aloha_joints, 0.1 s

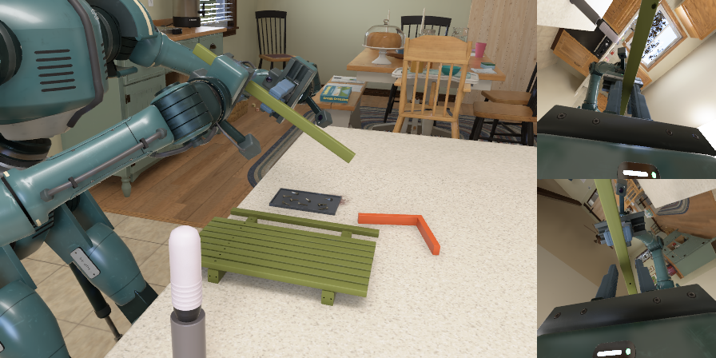R joints 53 42 -52 111 132 -38 62, 422 12 307, 0 100 0, -50 0 -87, 32. L joints 55 45 -55 100 146 -46 46, 466 36 283, 0 -100 0, 50 0 86, 17. Torso joints 337. Base. Camera 698 -715 452, -28 89 -36, 95 31 2
[0.956, 0.793, -0.960, 1.746, 2.555, -0.809, 0.803, 0.15, 0.922, 0.734, -0.906, 1.944, 2.304, -0.668, 1.079, 0.29, 0.337, 0.000, 0.000, 0.000]

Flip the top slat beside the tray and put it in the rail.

[0.955, 0.793, -0.959, 1.747, 2.555, -0.809, 0.803, 0.00, 0.928, 0.729, -0.913, 1.943, 2.298, -0.661, 1.089, 0.29, 0.337, 0.000, 0.000, 0.000]
